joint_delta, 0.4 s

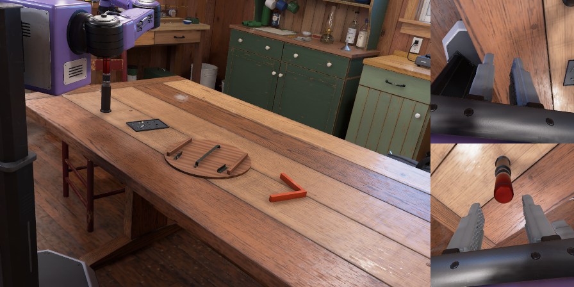R joints 98 1 91 60 -45 -117 -26, 553 48 279, 0 0 -100, -83 -56 0, 52. L joints 145 11 34 123 -32 -47 -70, 386 93 189, 0 0 -100, 60 -80 0, 24. Torso joints 761. Base. Camera -989 -906 639, 89 26 -38, 32 -94 12

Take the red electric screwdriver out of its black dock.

R467512481522454550479500 B500500500
